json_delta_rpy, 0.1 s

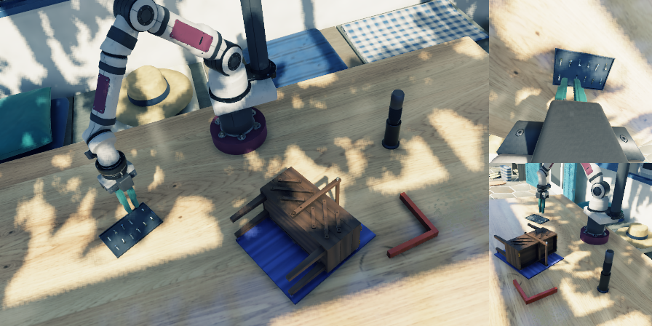R 216 -334 69, 2 -5 -100, 55 -83 5, 12. Camera 971 -83 947, -67 5 -74, 24 96 -14

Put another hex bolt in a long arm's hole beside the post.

{"arm": {"position": {"x": -1.9, "y": -8.8, "z": -11.9}, "rotation": {"roll": 1.4, "pitch": -0.7, "yaw": -1.4}}}
